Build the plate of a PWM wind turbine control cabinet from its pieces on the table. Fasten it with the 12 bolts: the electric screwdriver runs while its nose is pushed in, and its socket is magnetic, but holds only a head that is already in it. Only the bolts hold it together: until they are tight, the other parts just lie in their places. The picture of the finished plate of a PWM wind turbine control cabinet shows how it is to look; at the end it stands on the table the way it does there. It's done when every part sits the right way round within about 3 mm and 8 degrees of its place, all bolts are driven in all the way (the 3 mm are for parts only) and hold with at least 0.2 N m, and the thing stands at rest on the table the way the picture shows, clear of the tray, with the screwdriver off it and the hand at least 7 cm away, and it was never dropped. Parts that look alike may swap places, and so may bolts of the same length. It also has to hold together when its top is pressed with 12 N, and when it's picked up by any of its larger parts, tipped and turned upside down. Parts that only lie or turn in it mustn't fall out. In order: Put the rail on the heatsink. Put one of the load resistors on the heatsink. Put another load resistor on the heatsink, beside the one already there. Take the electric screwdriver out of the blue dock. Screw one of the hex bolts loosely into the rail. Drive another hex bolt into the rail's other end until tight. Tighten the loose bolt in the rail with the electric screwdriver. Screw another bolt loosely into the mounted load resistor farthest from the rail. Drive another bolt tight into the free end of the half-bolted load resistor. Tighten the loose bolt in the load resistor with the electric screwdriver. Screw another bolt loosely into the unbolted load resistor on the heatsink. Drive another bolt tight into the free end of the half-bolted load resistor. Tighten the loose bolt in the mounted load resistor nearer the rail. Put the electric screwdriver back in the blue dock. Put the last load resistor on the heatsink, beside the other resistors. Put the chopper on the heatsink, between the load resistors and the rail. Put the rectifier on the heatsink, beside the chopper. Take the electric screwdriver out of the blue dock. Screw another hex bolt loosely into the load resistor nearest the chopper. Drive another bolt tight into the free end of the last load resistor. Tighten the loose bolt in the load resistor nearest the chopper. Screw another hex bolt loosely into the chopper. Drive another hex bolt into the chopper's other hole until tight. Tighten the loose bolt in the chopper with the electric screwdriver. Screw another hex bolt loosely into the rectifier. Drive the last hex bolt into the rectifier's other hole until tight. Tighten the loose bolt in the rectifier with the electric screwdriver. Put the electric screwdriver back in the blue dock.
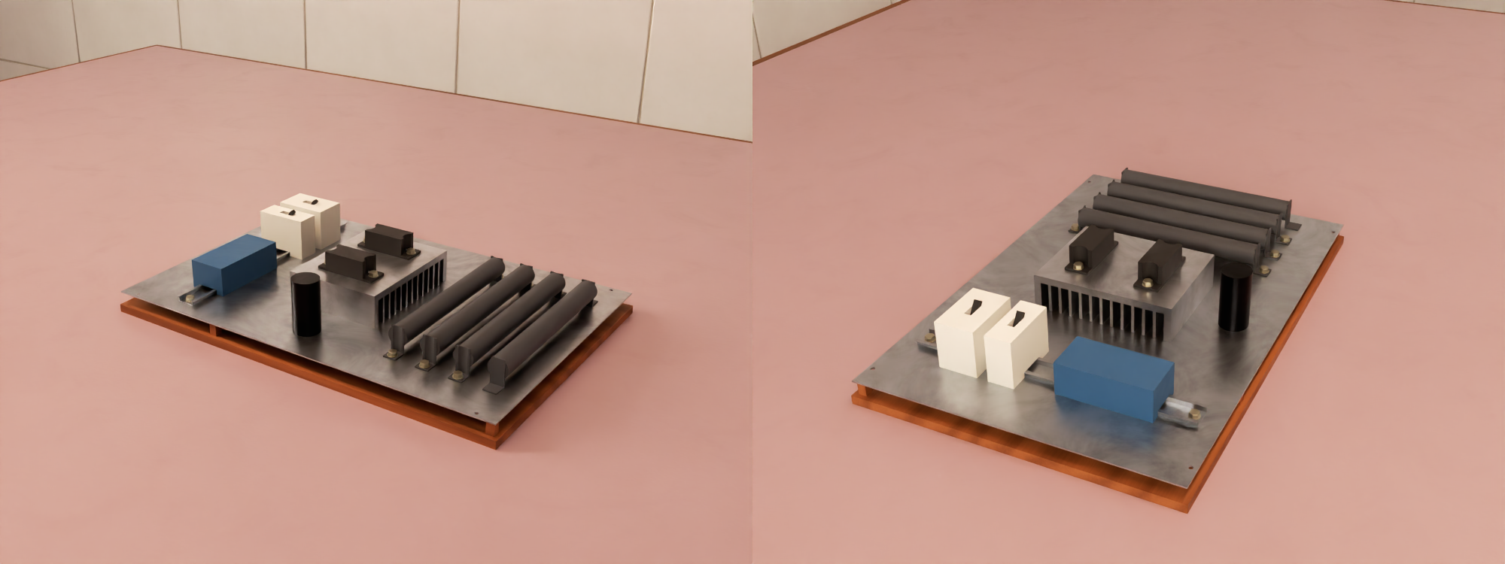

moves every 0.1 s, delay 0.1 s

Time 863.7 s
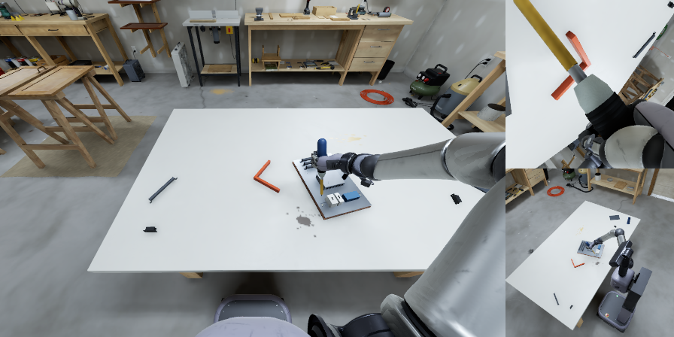C550 R564619363504539592405531491000t514556598i518561605m504532602r490543600e579536277 E500550

R498497511
Rt501514491
hold
hold
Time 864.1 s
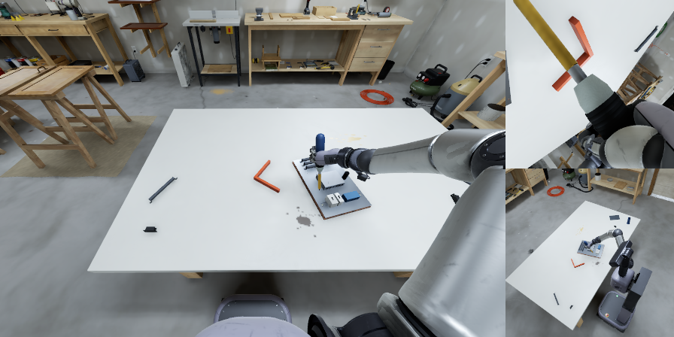C550 R563619368504537593405531492000t514556598i518561605m504532602r490543600e577538280 E500550

hold
Rt501513492
hold
hold
Rt501514491
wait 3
Rt501513492i499492499
hold
R499498501500500501500
R499498504501500501500t501514491
R499495512504500503500
R499493521508500504500
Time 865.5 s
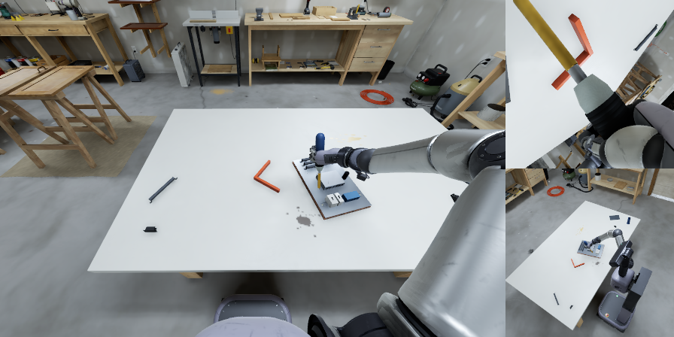C550 R563619369504537593405530492000t514555598i517561605m504532602r490543600e577539281 E500550

R499491530511500506500
R500491537513500507500
R500490539514500508500t501513492
R501491540514500508500
